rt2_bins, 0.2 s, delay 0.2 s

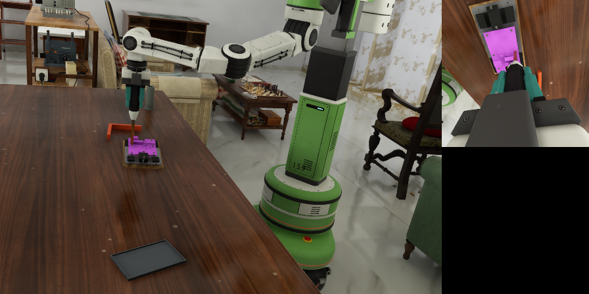R 826 -353 183, 0 0 -100, 73 -69 0, 34. Base. Camera 1898 690 629, -79 -49 -36, -56 82 13

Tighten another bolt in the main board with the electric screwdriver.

0 129 128 127 128 128 128 255 128 128 128
